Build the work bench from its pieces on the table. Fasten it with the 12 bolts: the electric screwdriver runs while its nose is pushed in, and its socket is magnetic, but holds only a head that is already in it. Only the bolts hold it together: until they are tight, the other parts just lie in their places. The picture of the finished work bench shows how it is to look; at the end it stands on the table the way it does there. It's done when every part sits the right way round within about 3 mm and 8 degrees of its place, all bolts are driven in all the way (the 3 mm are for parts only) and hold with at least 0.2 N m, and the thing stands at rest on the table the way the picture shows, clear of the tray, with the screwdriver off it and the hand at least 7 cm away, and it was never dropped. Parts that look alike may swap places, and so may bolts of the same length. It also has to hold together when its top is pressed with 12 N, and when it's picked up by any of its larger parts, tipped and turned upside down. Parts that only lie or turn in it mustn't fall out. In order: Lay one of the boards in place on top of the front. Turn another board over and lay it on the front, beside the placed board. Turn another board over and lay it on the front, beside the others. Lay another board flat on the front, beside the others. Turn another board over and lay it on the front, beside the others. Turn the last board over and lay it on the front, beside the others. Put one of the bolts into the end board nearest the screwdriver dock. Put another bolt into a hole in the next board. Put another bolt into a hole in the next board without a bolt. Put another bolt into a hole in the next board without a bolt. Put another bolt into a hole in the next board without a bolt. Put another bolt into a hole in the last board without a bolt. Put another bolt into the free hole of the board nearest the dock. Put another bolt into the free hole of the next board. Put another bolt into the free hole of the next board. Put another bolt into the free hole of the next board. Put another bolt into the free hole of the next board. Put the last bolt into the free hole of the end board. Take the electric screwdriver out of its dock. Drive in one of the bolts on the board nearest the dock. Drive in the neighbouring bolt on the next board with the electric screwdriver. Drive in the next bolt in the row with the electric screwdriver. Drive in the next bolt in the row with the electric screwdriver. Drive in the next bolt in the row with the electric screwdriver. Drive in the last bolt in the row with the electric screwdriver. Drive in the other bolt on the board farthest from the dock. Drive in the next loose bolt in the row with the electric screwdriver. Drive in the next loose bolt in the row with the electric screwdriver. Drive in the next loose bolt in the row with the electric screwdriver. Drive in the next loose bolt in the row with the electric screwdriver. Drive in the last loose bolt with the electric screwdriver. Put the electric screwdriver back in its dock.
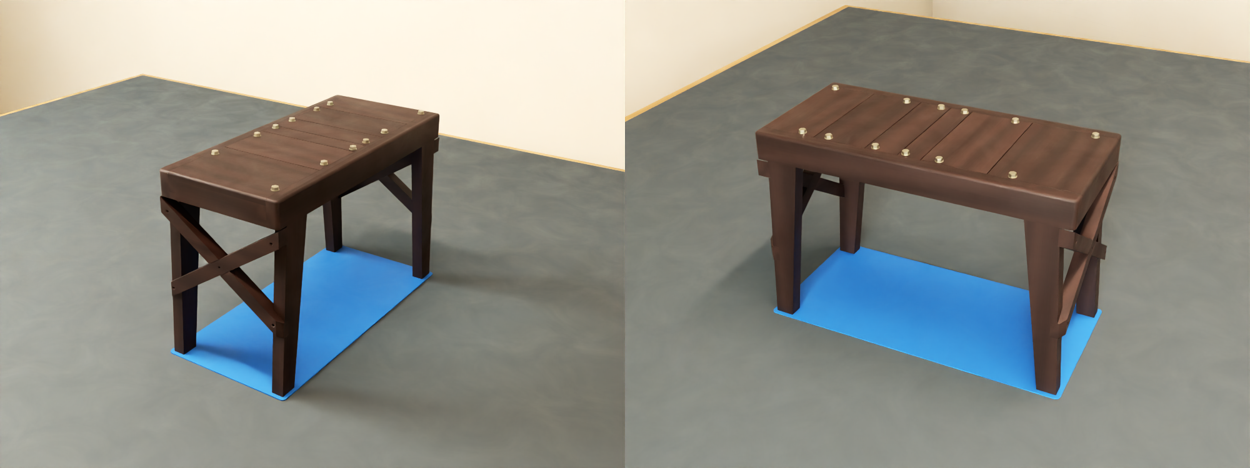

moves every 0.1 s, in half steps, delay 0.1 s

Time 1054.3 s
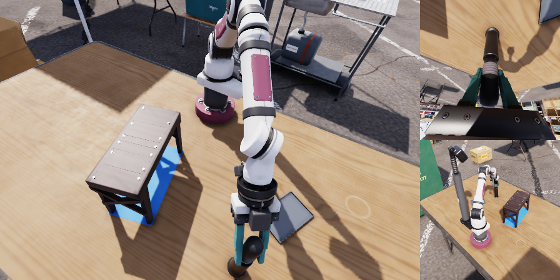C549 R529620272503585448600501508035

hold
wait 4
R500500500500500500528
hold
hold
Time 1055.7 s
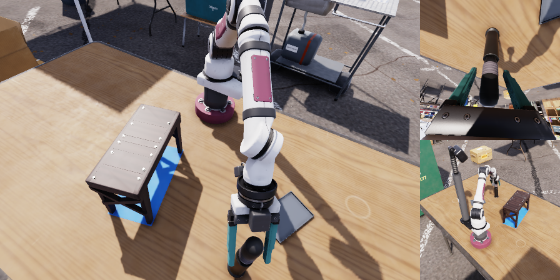C549 R529620273503585448600501508063

R496464521
R495450528
R496442533
R495438535
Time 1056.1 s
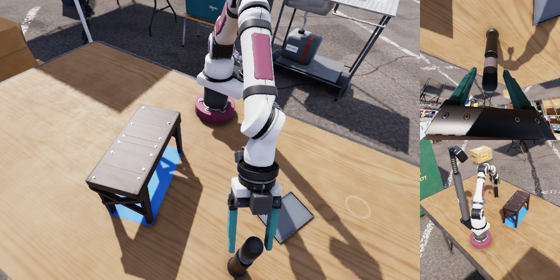C549 R528611278503585447600501508063

R495442535
R496450533
R499464526
R498476517
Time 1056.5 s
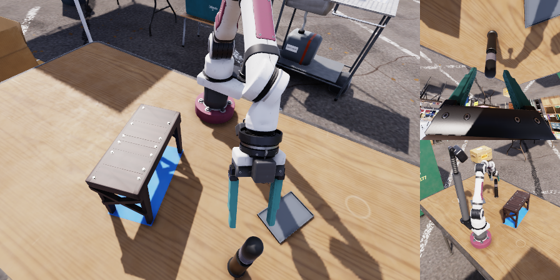C549 R527599285503585447600501508063

R499488510
R499496503
hold
hold
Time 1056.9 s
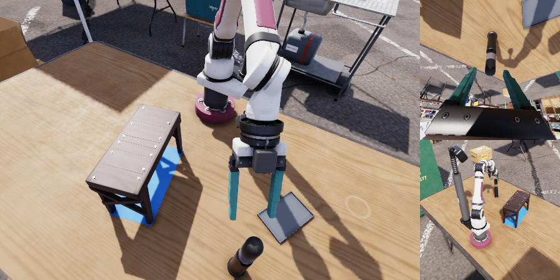C549 R527597287503585448600501508063

hold
hold
hold
hold
